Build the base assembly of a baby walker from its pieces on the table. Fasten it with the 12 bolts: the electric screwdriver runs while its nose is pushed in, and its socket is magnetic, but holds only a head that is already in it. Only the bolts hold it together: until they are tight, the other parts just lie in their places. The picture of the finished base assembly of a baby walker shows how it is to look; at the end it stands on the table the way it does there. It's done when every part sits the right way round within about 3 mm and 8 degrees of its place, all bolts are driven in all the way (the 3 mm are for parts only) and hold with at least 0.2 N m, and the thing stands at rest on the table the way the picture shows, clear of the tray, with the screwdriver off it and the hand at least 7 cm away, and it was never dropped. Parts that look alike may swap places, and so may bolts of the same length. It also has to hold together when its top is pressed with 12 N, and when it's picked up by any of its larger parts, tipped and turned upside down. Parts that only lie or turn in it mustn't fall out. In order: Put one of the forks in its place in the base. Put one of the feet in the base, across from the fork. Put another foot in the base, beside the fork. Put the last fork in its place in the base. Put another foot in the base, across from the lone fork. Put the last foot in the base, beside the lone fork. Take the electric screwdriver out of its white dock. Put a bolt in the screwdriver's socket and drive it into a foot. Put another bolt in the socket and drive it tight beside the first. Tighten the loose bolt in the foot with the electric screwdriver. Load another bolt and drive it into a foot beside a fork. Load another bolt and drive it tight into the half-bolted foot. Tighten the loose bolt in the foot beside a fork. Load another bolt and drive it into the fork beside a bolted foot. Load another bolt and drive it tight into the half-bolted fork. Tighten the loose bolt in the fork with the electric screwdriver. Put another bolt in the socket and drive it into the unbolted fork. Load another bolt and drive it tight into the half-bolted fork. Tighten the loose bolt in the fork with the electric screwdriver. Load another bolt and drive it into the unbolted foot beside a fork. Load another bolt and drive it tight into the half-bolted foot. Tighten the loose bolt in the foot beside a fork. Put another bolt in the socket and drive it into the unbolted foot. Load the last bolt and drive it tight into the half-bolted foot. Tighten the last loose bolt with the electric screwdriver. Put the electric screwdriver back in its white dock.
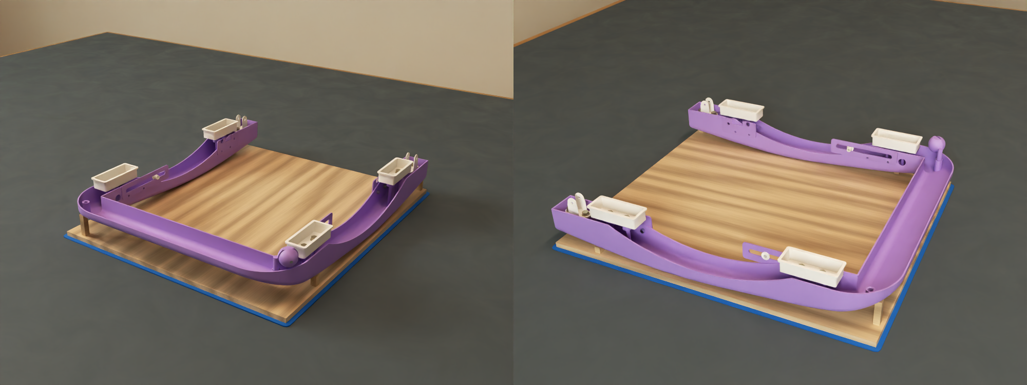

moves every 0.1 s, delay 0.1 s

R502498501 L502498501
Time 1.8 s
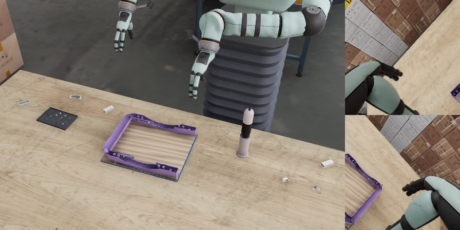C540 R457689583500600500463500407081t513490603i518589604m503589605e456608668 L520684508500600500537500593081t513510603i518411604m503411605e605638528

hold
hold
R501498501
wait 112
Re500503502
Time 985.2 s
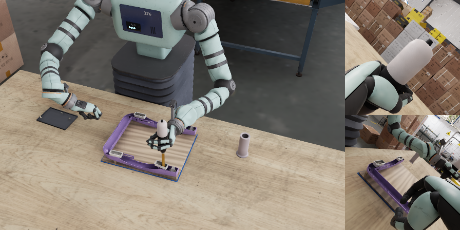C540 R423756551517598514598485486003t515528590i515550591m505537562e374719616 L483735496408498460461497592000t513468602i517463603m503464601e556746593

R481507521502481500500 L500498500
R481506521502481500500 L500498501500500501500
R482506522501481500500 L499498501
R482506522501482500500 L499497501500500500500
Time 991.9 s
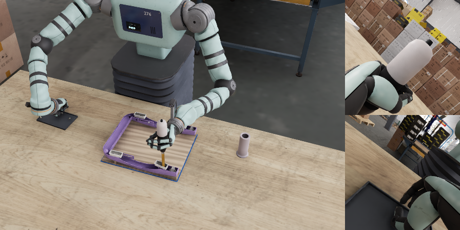C540 R380780589494597525550481585003t515528590i515550591m505537562e364713622 L482734496408499460461497592000t513468602i517463603m503464601e556746593

R501502501
R500502501
R500502501
hold
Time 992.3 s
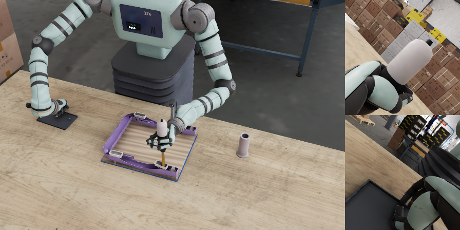C540 R380781589494597525550481585002t515529590i515550591m505537562e364714622 L483734496408499460461497592000t513468602i517463603m503464601e556746593

Ri500500501
Rt499499502 Li498521486
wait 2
Ri499500501
hold
Rt498498502
Rt499501501i500498500
Rt499504501i500495501
Ri501495500
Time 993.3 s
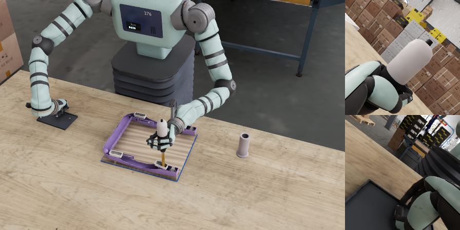C540 R380781589494597525550481585000t515530590i515550591m505537562e364714622 L483734496408499460461497592000t513468602i517463603m503464601e556746593

Rt500503500i501496500
Rt500503500i500496500
Rt500503500i500496500
Rt500499500i499500500
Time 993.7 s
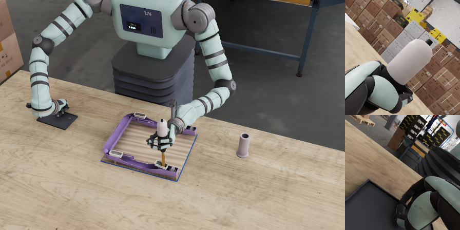C540 R380781589494597525550481585000t515534591i516546591m505537562e364714622 L483734496408498460461497592000t513468602i517463603m503464601e556746593

Rt501501498i501498499m500500498
Rt501502498m500500497
Ri500497499
Ri500497499m500500497
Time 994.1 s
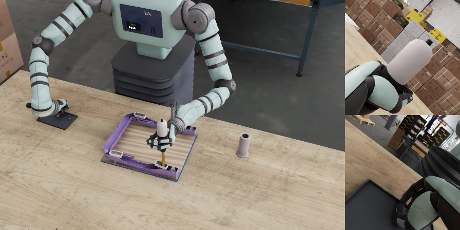C540 R380781589494597525550481585000t515534590i516546591m505537560e365714621 L483734496408499460461497592000t513468602i517463603m503464601e556746593

Rt500502499
Rm500500497
R500500501
Rm500500498
R500499501m500501498
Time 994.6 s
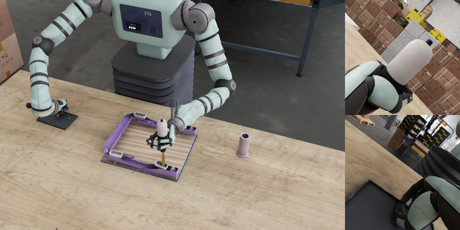C540 R380781589494597525550481585000t515534590i516545591m506537556e364714622 L483734496408499460461497592000t513468602i517463603m503464601e556746593

R500498501
R500496501
R500494501
R500495501
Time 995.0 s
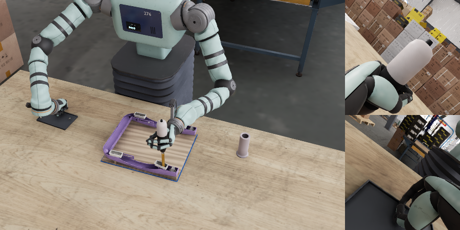C540 R380780589494597525550481585000t515534590i516545591m506538555e364714622 L482734496408499460461497592000t513468602i517463603m503464601e556746593

R500496501
hold
hold
hold
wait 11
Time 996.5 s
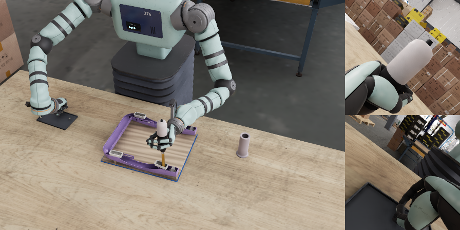C540 R380779589494597525550481585000t515534590i516545591m506538555e363713622 L483734496408499460461497592000t513468602i517463603m503464601e556746593

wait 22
Rt499502499
hold
hold
hold
Rt500502499
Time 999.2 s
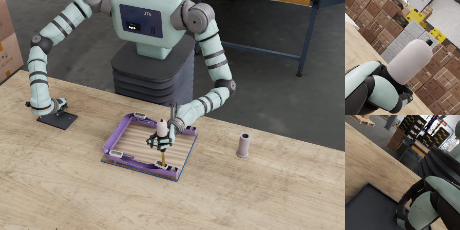C540 R380779589494597525550481585000t514534590i516545591m506538555e363713622 L483734496408499460461497592000t513468602i517463603m503464601e556746593

hold
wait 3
Rt501504498i501495497
Rt501508496i502491495
R500498501t502511494i503489493m500500499
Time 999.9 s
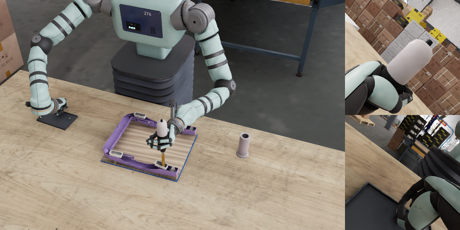C540 R380779589494597525550481585000t514534590i516545591m506538555e363713622 L483734496408499460461497592000t513468602i517463603m503464601e556746593

R500497501
Rm500500499
R501496501m500500499
R501495501
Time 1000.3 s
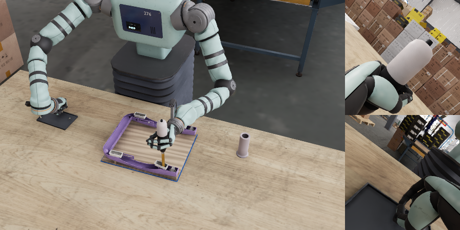C540 R380778589494597525550481585000t514534590i516545591m506538554e363712622 L483734496408499460461497592000t513468602i517463603m503464601e556746593

R500495501m500500499
R500495500
hold
R500498501
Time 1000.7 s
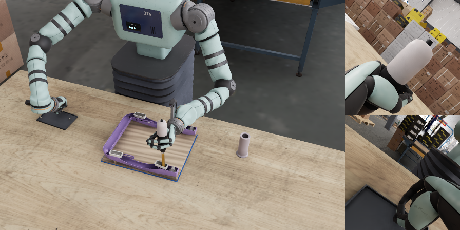C540 R380777589494597525550481585000t514534590i516545591m506538553e363712622 L483734496408499460461497592000t513468602i517463603m503464601e556746593

hold
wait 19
R501498501 L500498501
R501497500499501500500 L500497501
R503495497498503500500i503489492 L500494501
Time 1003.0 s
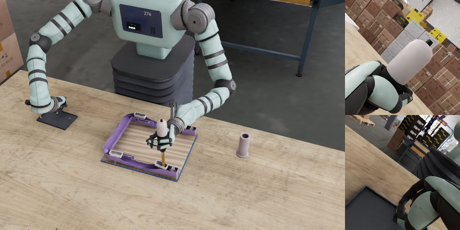C540 R380777589494597525550481585000t514534590i516545591m506538553e362711622 L482734496408499460461497592000t513468602i517463603m503464601e556746593

R506494495497506499500 L500490501
R510493492496509499500 L499486502500500500500
R513493491494511499500 L497485503
R514493488493512499500 L492485503503501500500
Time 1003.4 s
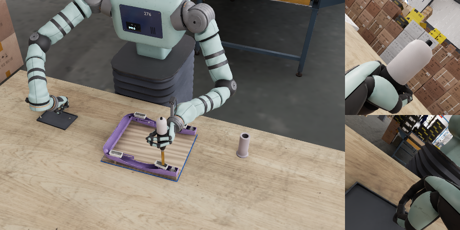C540 R383775585497598520558485580000t514534590i516545591m506538553e362711623 L482731496408498460460497592000t513468602i517463603m503464601e557745592

R515495486493514499500 L485484504507502500500e503490482
R516496485493514498500 L476485505510503501500
R516496485492514498500 L467486507513504501500e491488474
R517497486492514499500 L461489508516504501500
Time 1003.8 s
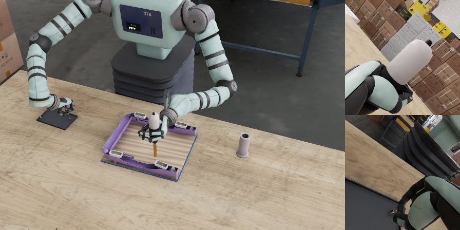C540 R390773578502599510573492567000t515534590i516545591m506538553e361713624 L474725497407501463464485592000t513468602i517463603m503464601e557743586

R517499487493514499500 L458493508517505502500e476491474
R517500487492514499500 L456500509518505502500
R517500486492514499500 L457506509518505502500e470496482
R516500487492514499500 L459511509518505502500e465501490
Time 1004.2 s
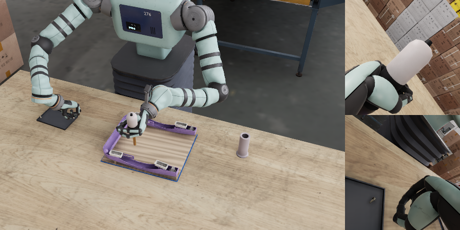C540 R398773571504600498586498551000t515534590i516545591m506538553e362717627 L455725501404505471471460587000t513468602i517463603m503464601e546740576

R516500487492514498500 L460515509517505502500
R516500487492514498500 L459516509517505502500
R517501487492513499500 L458517508518505502500
R517503486493513499500 L458519508517505501500
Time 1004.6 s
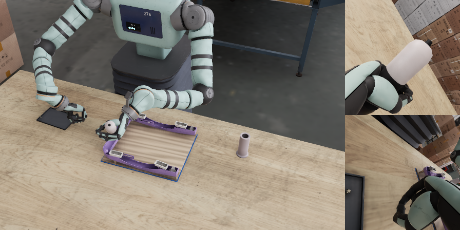C540 R405774564504599486595500531000t515534590i516545591m506538553e363721629 L436733504402508480480437575000t513468602i517463603m503464601e531740573

R517504486493514499500 L461521508517504501500
R517505487492514499500 L463525507516504502500
R516507488492512499500 L464529508515504502500e471490495
R514507490494510499500 L466532507514503501500e473488494
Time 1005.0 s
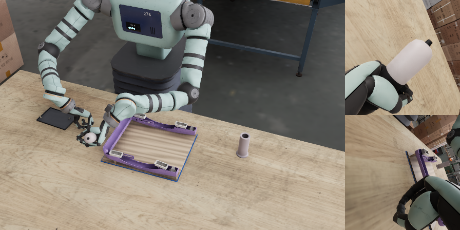C540 R412777557502597475599501511000t515535590i516545591m506538553e366726631 L417744508401508490488420558000t513468602i517463603m503464601e517737571

R510507493496508500500 L470535506513503501500
R506506497497505500500 L477531508510502501500
R503505500 L484523510508501500500
R502504501 L491515510505501500500
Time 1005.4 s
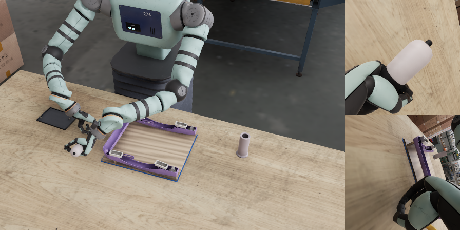C540 R415780554499595470600501501000t515535590i516545591m506538553e369731633 L405759511400506495492410543000t513468602i517463603m503464601e505734570

R501502500 L497508510
L500503508
R501499501 L501500506
L501499503500500499500
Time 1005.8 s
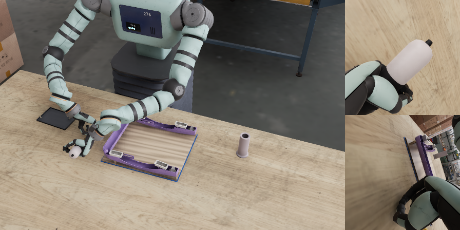C540 R415781554499595470600501501000t515535590i516545591m506538553e370732633 L403763515400506496493409541000t513468602i517463603m503464601e503734572

hold
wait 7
Rt502510495
hold
hold
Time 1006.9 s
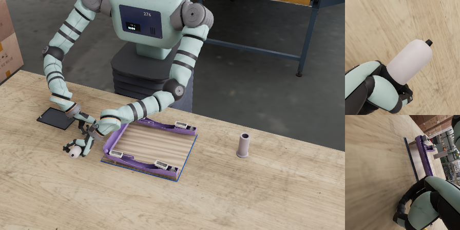C540 R415781554499595470600501501000t515535590i516545591m506538553e370732633 L403763515400507496493409541000t513468602i517463603m503464601e503735573

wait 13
Ri503488492
Lt508483493
hold
hold
hold
hold
L501498502
L501499504
L501499507
Ri503489491 L502500510
L503502511
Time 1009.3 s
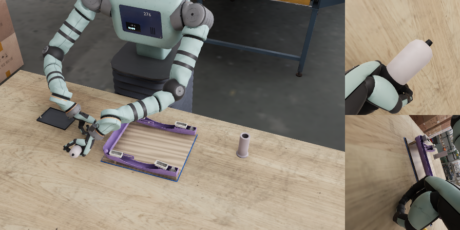C540 R416781554499595470600501501000t515534590i516544591m506538553e370732633 L403764516400506496492409541000t513468602i517463603m503464601e503735573

L502501509
L501500506
L500499505
L501499505
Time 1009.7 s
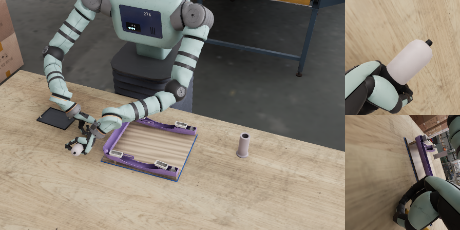C540 R416781554499595470600501501000t515534590i516544591m506538553e370732633 L403765520400507496492409541000t513468602i517463603m503464601e505738576

L501499505
L501499505
Rt500510495 L501498506
L501499507
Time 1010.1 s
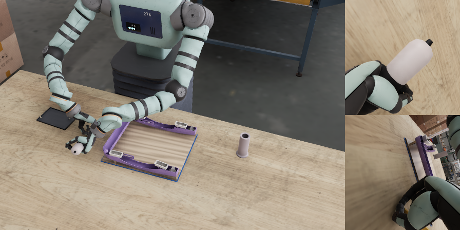C540 R416781554499595470600501501000t516534590i516544591m506538553e370732633 L403765521400507497492409541000t513468602i517463603m503464601e505738576

L501500507
L501500506
L501500506e501500501
hold
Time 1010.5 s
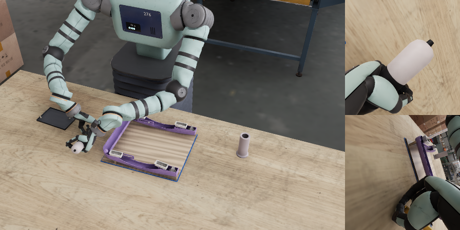C540 R416781554499595470600501501000t516534590i516544591m506538553e370732633 L403765523400507497493409541000t513468602i517463603m503464601e506739577

Lt507483493
Rt499510495 L501499503
hold
hold
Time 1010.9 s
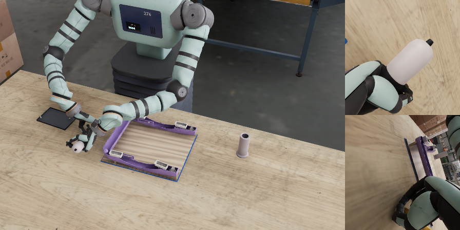C540 R416781555499595470600501501000t516534590i516544591m506538553e370731633 L403765524400507497492409541000t513468602i517463603m503464601e506739577

R500499498i502490493 L500499501
Rt499507497i502491495 L500498500
Rt498505498i501493496m500500501 L501498500
Rt499504498i501496499m500500502 L501499500
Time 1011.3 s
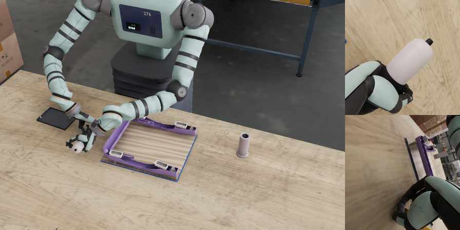C540 R415781554499595470600501501000t517535590i516543590m506538553e370731633 L403765523400507497492409541000t513468602i517463603m503464601e506739577

hold
Rt499505497m500499502
Ri499496498
Rt499506496i500495497
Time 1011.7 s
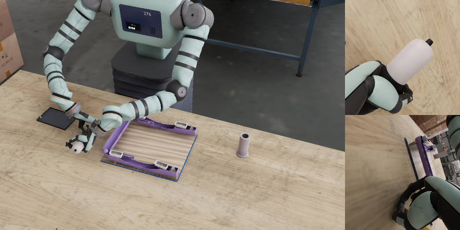C540 R415781554499595470600501501000t517535590i517543590m506537555e370731633 L403765523400507497493409541000t513468602i517463603m503464601e506739576

hold
Rt500508496i501493497
Ri501493496m500501499
Rt500509495
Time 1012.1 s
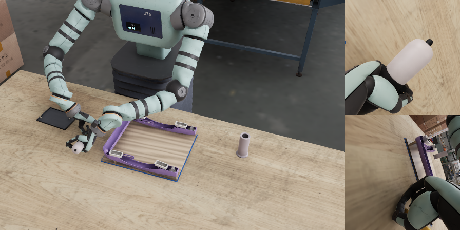C540 R415781554499595469600501501000t517535590i517543590m506537555e370731633 L403765523400507497493409541000t513468602i517463603m503464601e506739576

Rt499507496i500494496m500501500
Rt499501498i500500499m500499504
Rt498495500i499506501m500499506
Rt498493501i498507502m500499506
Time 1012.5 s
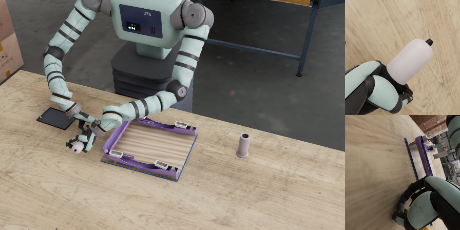C540 R415781554499595469600501501000t517535590i517543590m506537556e370731633 L403765523400507497493409541000t513468602i517463603m503464601e506739576

Rt497492502i498507502m500500504
Ri499506502
Rt498496501i499504501
Ri499503502
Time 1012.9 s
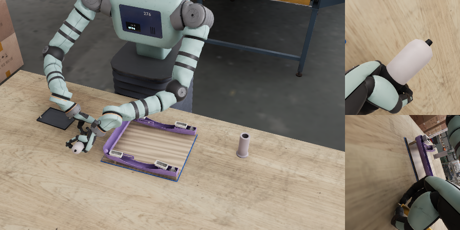C540 R415781554499595470600501501002t515528590i515549591m506536562e370731633 L403765523400507496492409541000t513468602i517463603m503464601e506739577

Ri499503502
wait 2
Rt501500501
R501499501t501501501
R501498502t501501500
R502496503t501501500
R502493504t501501499
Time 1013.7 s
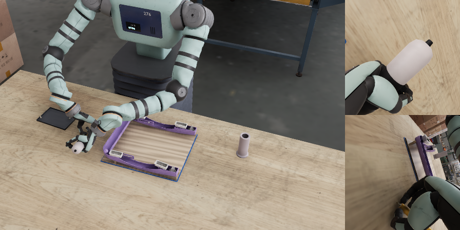C540 R415781554499595470600501501004t514527591i515551592m506537562e370731633 L403765523400507496492409541000t513468602i517463603m503464601e506739577

R501492504i500499500
R500493503i500498499
Rt500501500
hold
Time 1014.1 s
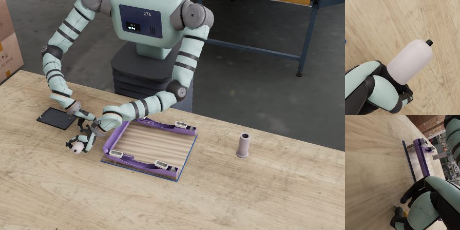C540 R415779555499595470600501501004t515528590i515552592m506537562e369731634 L403765523400507496492409541000t513468602i517463603m503464601e506739577

hold
hold
hold
hold
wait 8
